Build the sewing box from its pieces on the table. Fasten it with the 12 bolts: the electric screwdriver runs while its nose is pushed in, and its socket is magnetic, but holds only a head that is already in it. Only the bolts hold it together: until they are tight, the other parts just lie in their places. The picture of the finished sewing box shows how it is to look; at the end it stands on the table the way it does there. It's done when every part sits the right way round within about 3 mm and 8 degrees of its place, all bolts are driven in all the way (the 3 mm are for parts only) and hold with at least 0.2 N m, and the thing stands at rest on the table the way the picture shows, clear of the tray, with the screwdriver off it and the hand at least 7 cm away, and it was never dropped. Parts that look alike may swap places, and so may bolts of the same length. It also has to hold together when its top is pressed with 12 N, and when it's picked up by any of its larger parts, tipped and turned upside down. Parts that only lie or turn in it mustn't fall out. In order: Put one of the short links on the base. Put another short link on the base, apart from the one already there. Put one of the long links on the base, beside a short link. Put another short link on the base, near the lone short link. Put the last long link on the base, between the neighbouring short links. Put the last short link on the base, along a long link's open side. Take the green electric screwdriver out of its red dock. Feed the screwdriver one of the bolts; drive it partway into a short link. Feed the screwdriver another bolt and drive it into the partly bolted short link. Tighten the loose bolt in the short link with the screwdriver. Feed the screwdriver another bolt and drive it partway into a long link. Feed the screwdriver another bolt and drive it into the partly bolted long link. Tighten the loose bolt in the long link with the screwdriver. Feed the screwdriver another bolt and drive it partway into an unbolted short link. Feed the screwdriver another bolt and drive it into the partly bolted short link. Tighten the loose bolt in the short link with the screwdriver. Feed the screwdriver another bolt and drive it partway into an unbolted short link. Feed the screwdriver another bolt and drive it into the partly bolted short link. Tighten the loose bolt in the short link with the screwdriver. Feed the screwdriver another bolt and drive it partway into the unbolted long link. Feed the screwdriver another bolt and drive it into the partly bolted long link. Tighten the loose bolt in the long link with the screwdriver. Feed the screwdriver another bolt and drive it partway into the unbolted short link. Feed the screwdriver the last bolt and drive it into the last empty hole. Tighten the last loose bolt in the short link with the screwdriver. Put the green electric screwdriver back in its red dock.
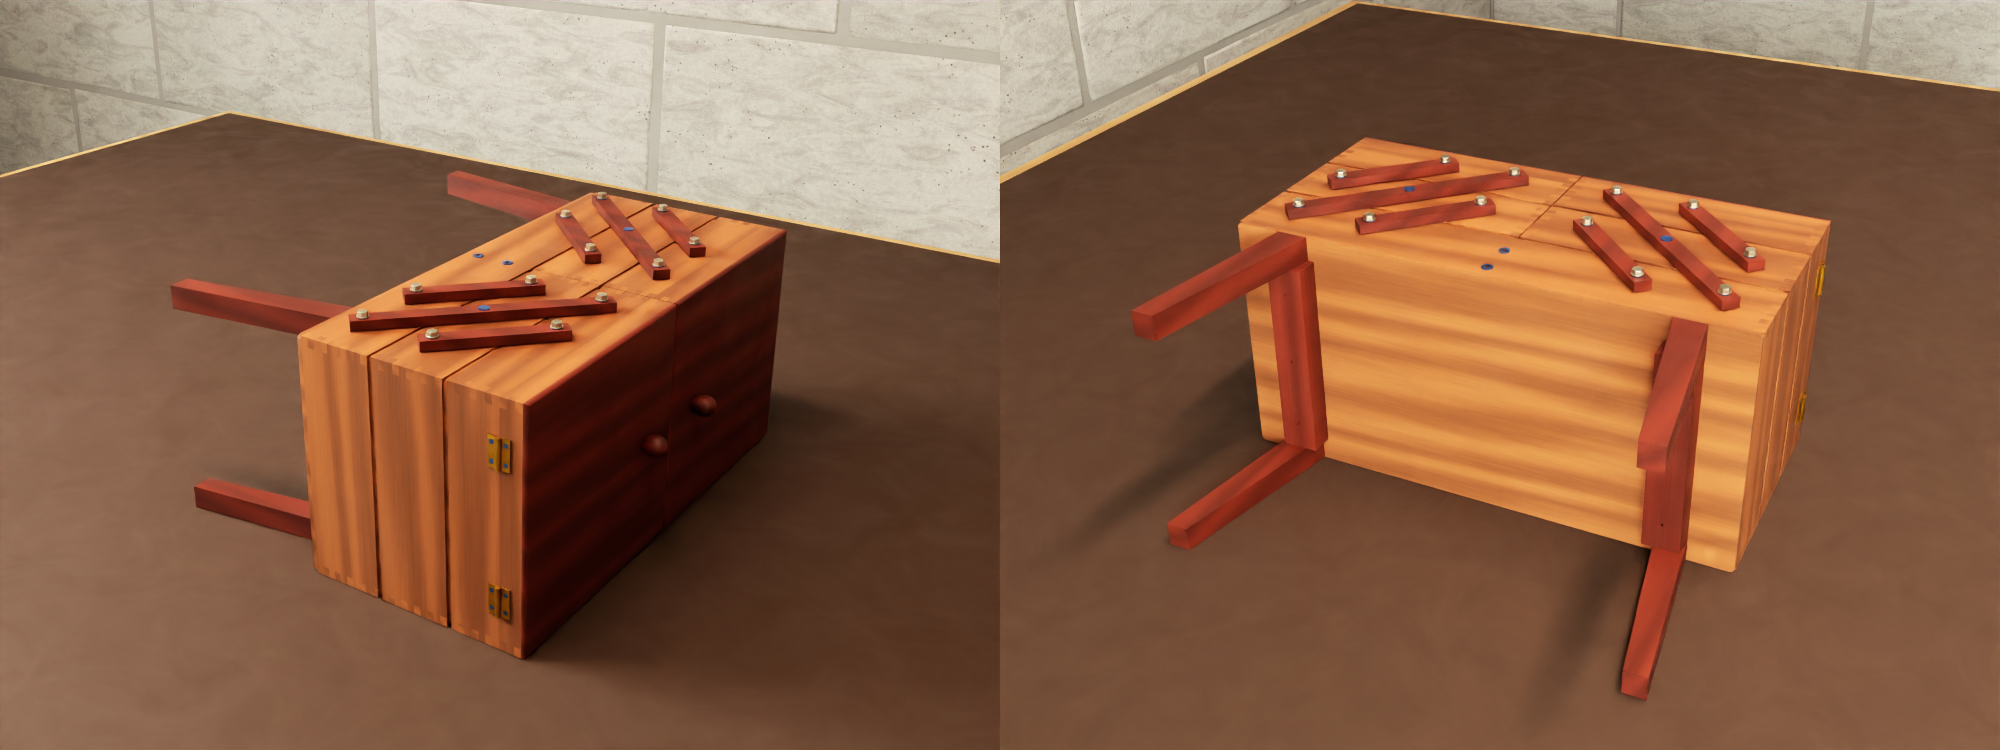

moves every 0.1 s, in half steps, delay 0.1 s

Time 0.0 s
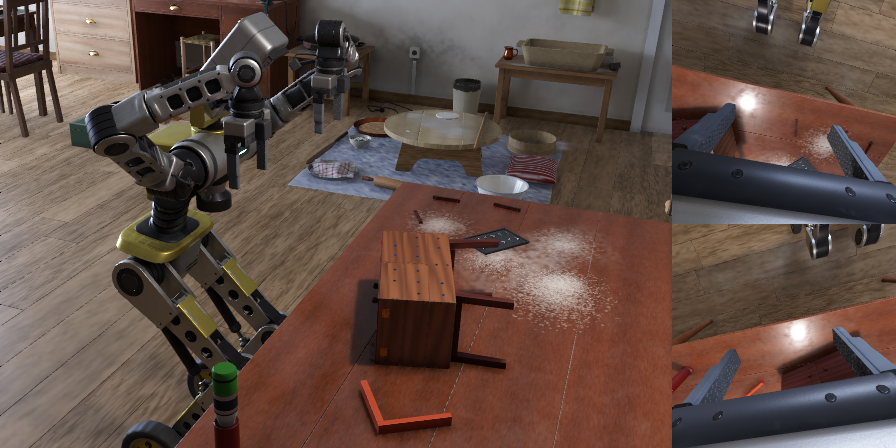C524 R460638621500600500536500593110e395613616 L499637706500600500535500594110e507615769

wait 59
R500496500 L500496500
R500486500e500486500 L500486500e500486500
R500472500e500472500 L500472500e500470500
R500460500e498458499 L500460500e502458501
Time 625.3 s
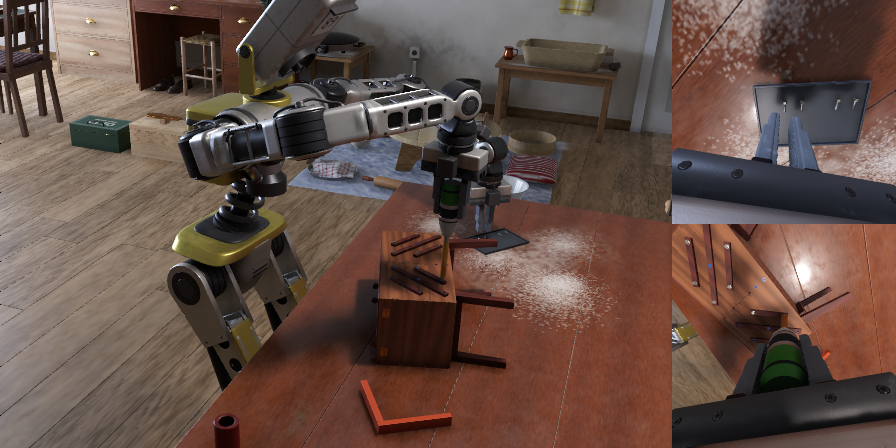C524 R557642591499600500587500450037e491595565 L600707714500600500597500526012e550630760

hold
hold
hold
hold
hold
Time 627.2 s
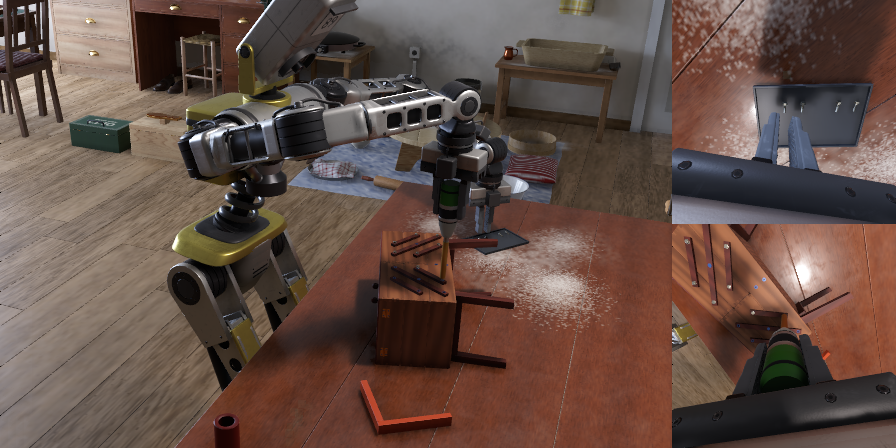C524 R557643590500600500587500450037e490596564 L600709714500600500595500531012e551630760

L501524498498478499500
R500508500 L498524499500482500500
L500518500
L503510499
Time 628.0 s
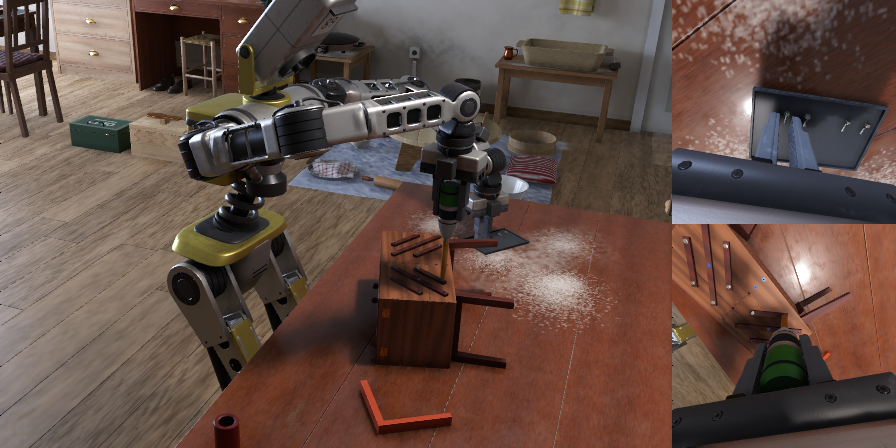C524 R557643590500600500587500450037e490595564 L600715713500600500590500544012e552631758

L500502500500498500488
L500500500
L500500500500500500500
hold
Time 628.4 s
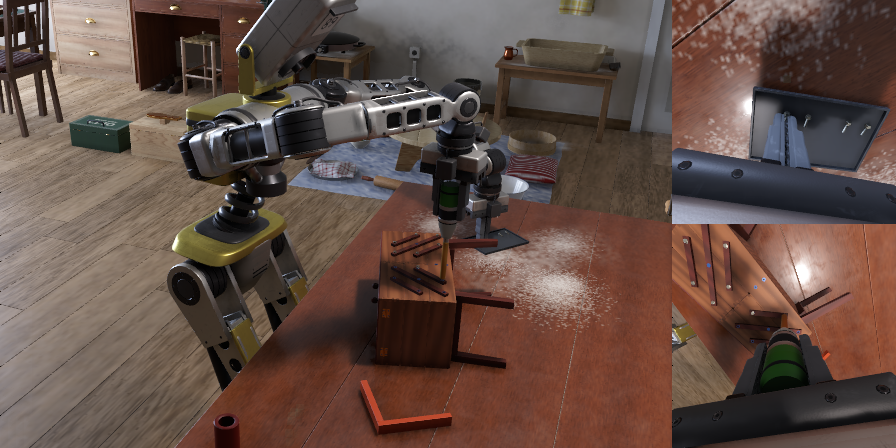C524 R557643590500600500587500450037e490595564 L600715714500600500589500545001e552631759

hold
hold
hold
hold
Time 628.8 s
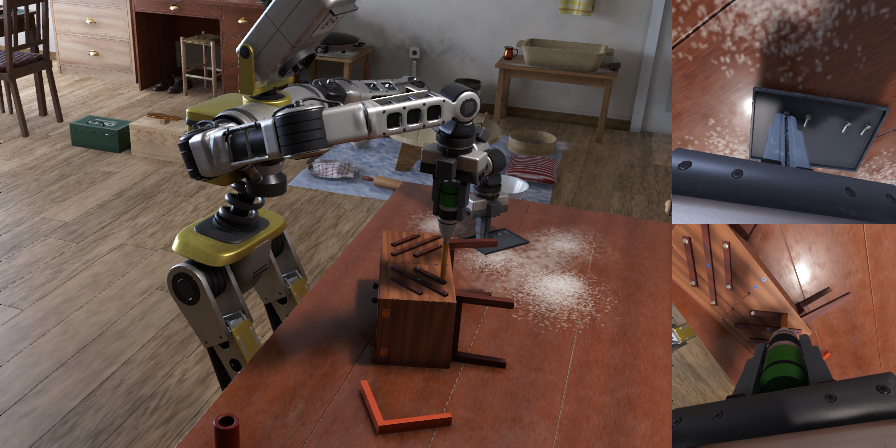C524 R557643590500600500587500450037e490595564 L600715714500600500589500545001e552631759

hold
hold
hold
hold
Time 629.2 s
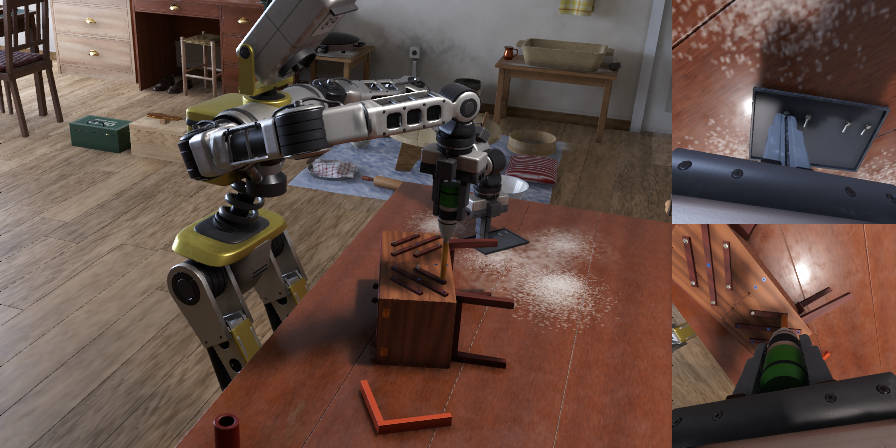C524 R557644590500600500587500450037e490595564 L600715714500600500589500545001e552631759

hold
hold
hold
hold
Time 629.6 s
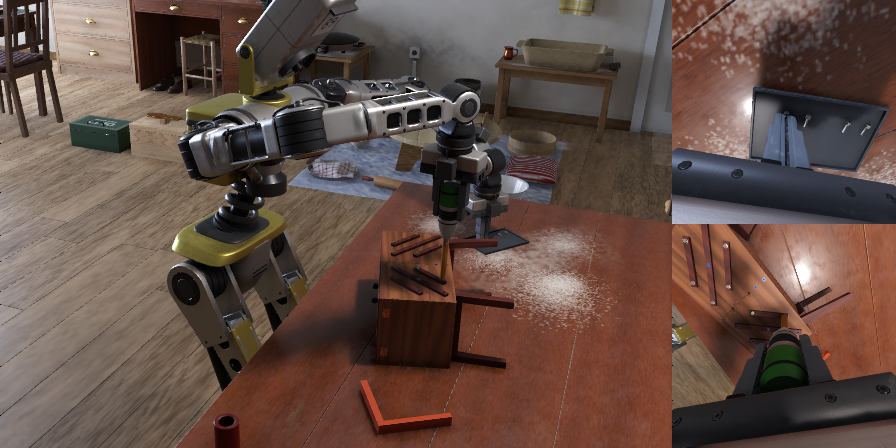C524 R557644590500600500587500450037e490595564 L600715714500600500589500545001e552631759

hold
hold
hold
hold
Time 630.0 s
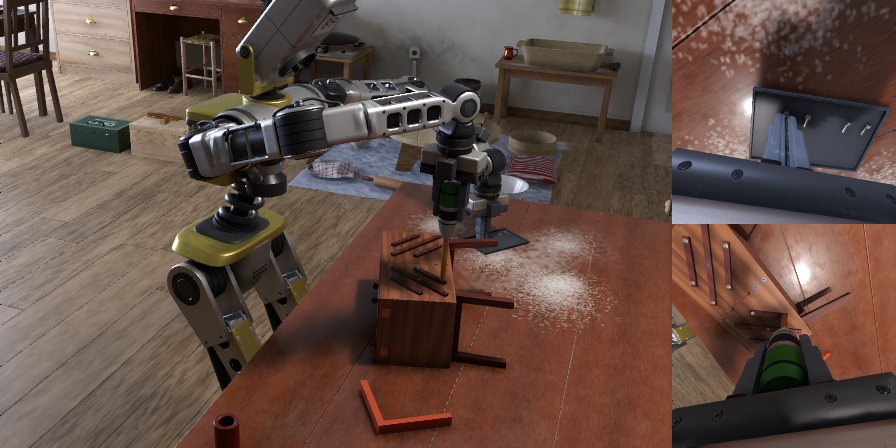C524 R557644590500600500587500450037e490595564 L600715714500600500589500545001e552631759

hold
hold
R499508497 L501494498
R499512497 L500488500
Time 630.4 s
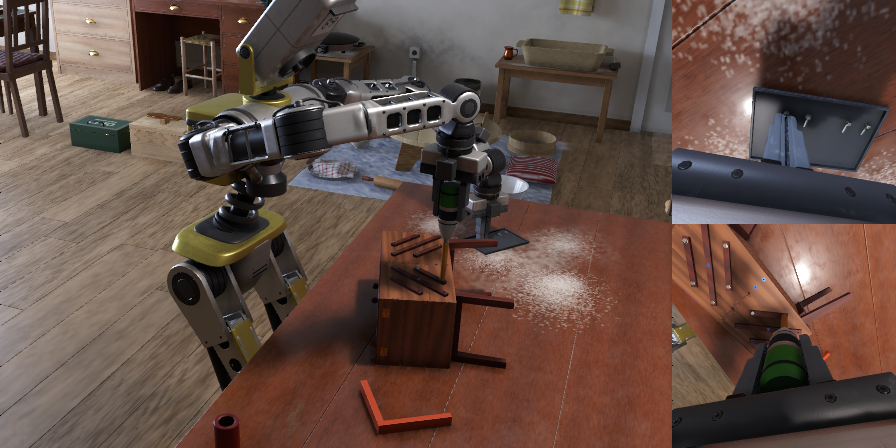C524 R557644590500600500587500450037e490595564 L600715714500600500589500545001e552631759

R499512497 L499478497500506500500
R501512498 L497472493500516500500
L494470490500530500500
L490472485500546500500
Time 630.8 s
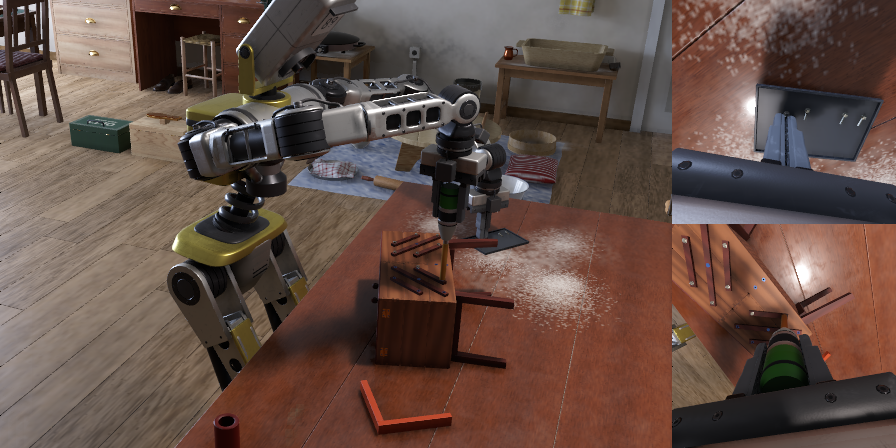C524 R557644590500600500587500450037e490596564 L599710713500600500593500537001e551629760

L487474483500558500500
L487476483500564500500
L487480483502564501500
L487482483502562501500
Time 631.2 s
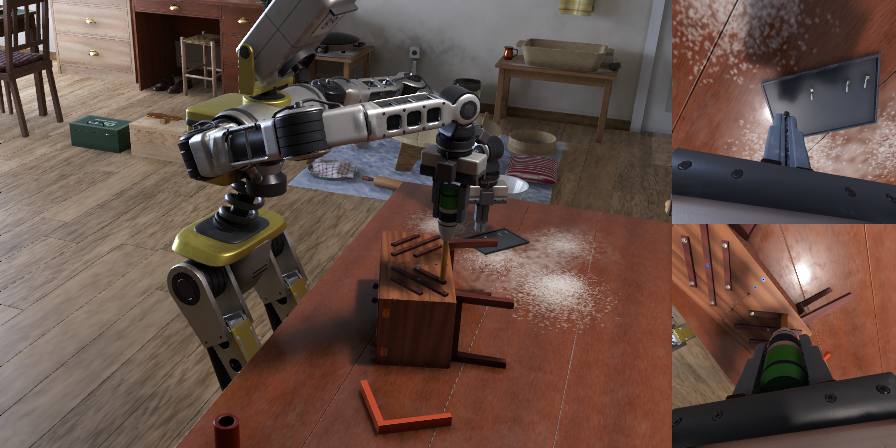C524 R557644590500600500587500450037e490596564 L597704709500600500600500495001e550628760

L487480483500562500500
L486478485500562500500
L487478487500564500500
R500508500 L487478487500564500500
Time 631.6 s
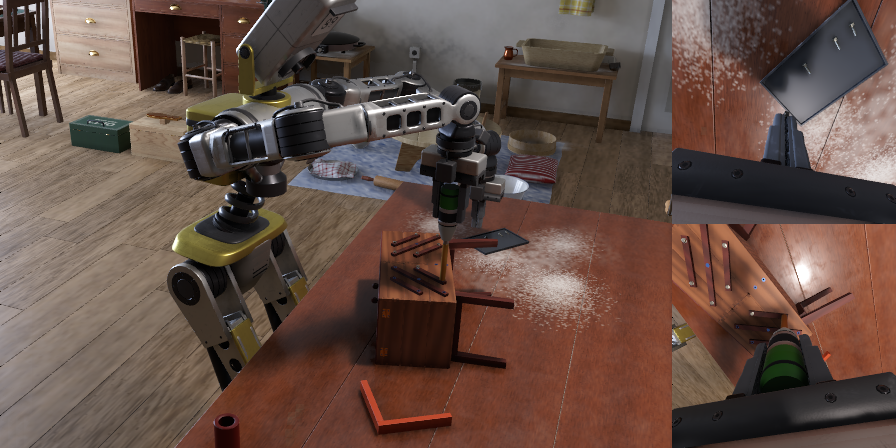C524 R557645590500600500587500450037e490596564 L593700706500600500587500450001e550628761

L485478486501564503500
L486480485502566501500
L488482486500564500500
R498508499 L489482487500562500500
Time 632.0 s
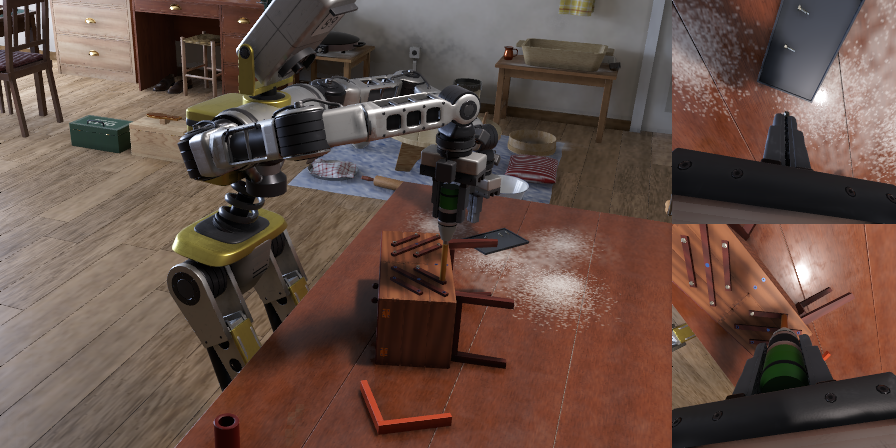C524 R557645590500600500587500451037e490596564 L590695703500600500553500415001e550627761

L491480488500562500500
L491480488500564500500
L490480489500564500500e501490498
L491480488500564500500
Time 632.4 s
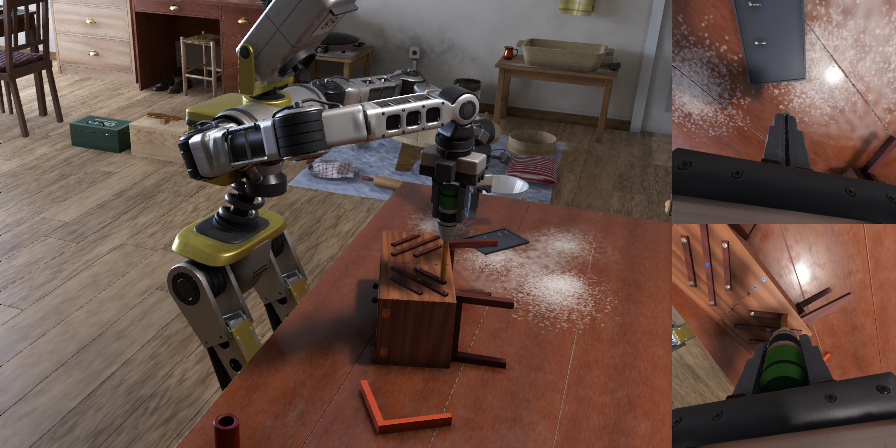C524 R557645590500600500587500450037e490595564 L588691701500600500509500400001e550626761

L493480489502564501500
L494482490502562501500
L494480490500562500500
L494478490500564500500
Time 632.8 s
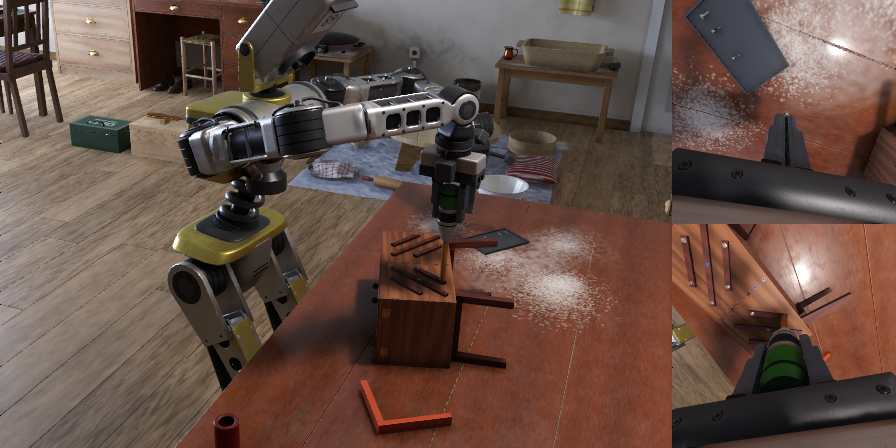C524 R557645590500600500587500450037e490595564 L587686698500600500463500407001e551625760

L496478488500564500500
L497480489500564500500
L498480487500564500500
L498482487502564501500
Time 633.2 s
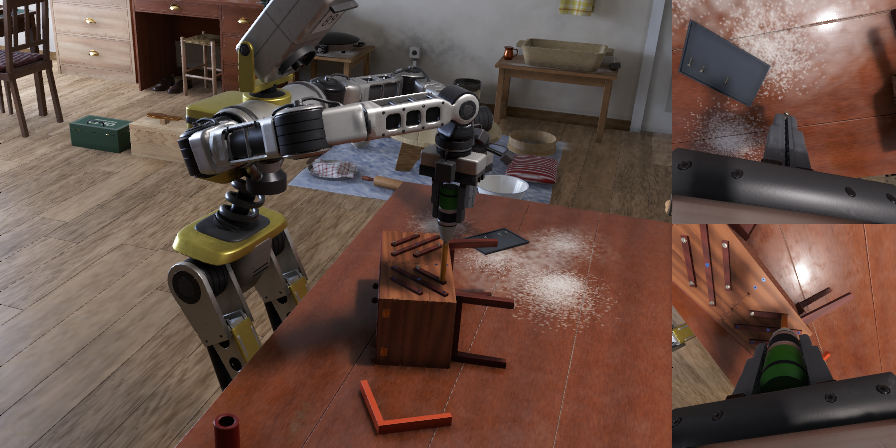C524 R557645590501600500587500450037e490595564 L586682696500600500424500435001e552625759

L498482485502562501500e511492490
L499480483500562500500
L498480480496562500500
L494484478488558500500
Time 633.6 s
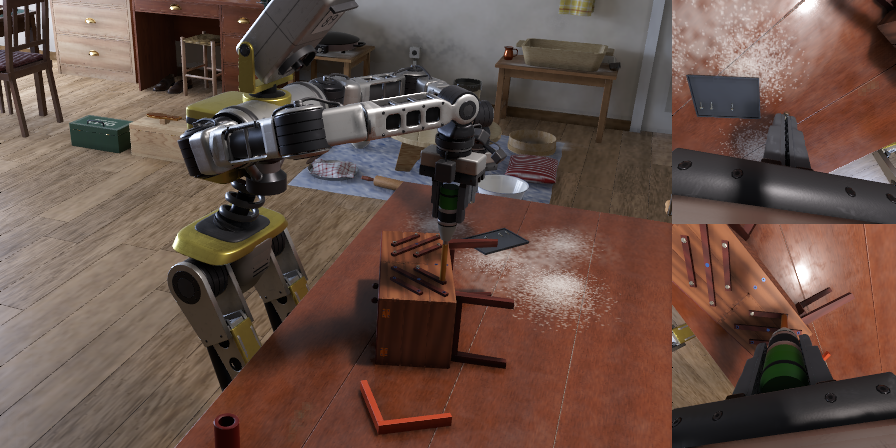C524 R557645590501600500587500450037e490595564 L585677693500600500403500477001e553623757

L491486472476550502500
L485486463461542503500
L480488455452536506500
L475488452450534510500
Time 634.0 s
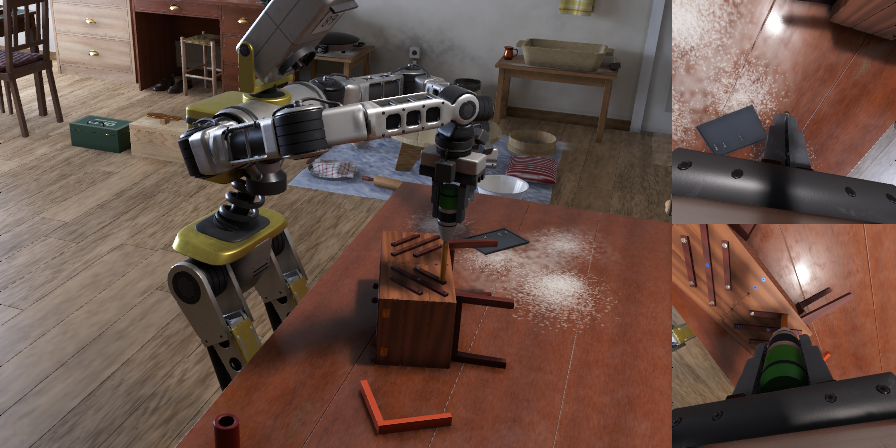C524 R557645590500600500587500450037e490595564 L583674686496598479401499513001e550624761

L475490452449532511500
L475490452449532516500
L476490451451530520500
L479490450455528520500
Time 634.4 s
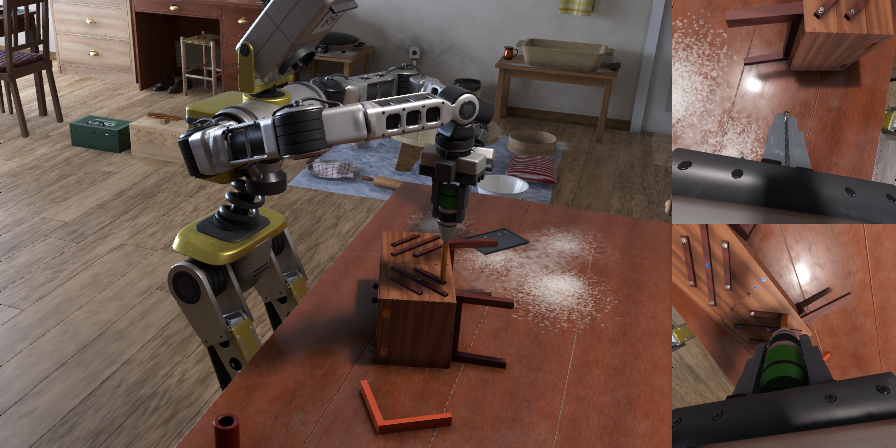C524 R557644590501600500587499450037e490595564 L577672675478582447407499537001e548625763

L480492455466522515500
L483494466479514508500
L486498477491506504500
L492500486496502502500
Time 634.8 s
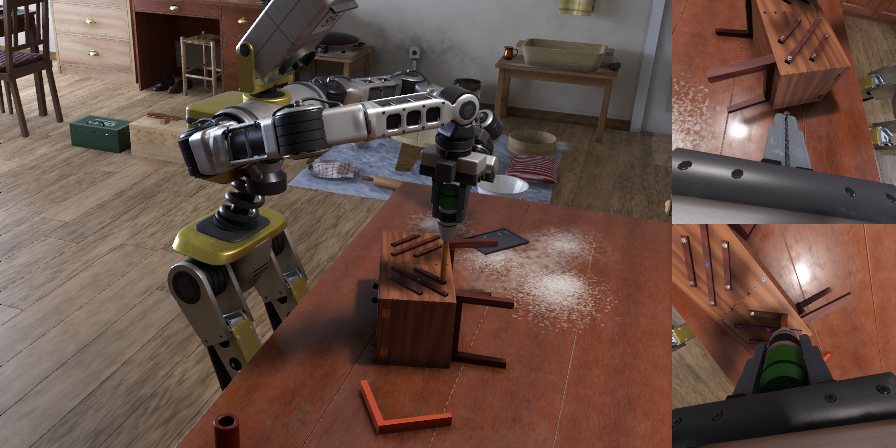C524 R557644590500600500587500450037e490595564 L573670667463566435413500549001e551628760

L495502492
hold
hold
L500500500
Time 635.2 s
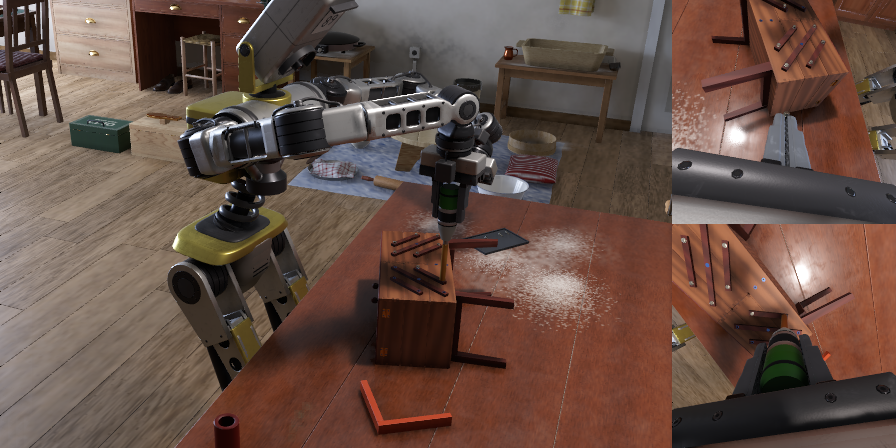C524 R557645590501600500587500450037e490595564 L572670666462565434413500550001e551628760

hold
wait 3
R501504498
R501500498
R500498500499496502500
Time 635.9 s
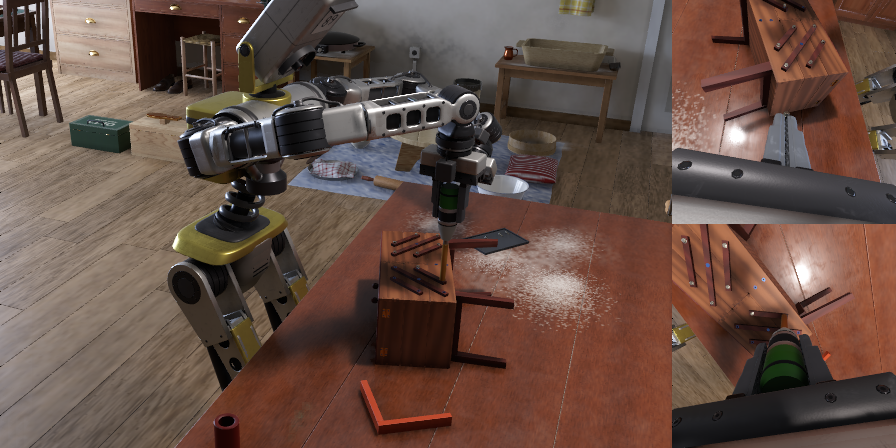C524 R557644590500600500587500450037e490595564 L572670666462565434413500550001e551628760

R500498500499490502500
R500492500500490500500
R500484500500494500500
R499480502
